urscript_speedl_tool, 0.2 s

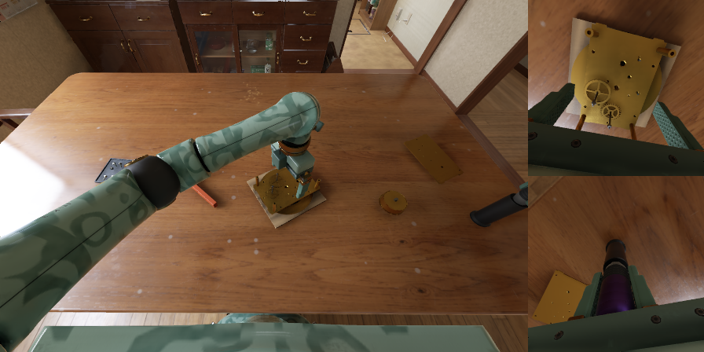R 598 396 227, -1 100 0, -36 0 -93, 34. L 64 457 317, 0 100 0, 50 0 -87, 110. Base. Head 0 55. Camera 533, 0 82 57, 100 0 0

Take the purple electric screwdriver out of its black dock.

speedl(in_tool([0.000, 0.000, -0.015, 0.00, 0.00, 0.00]), a=5) # right
rq_move(255) # right
speedl(in_tool([0.000, 0.000, 0.000, 0.00, 0.00, 0.00]), a=5) # left
rq_move(0) # left
set_base([0.000, 0.000, 0.00])
set_head([0.00, 0.00])
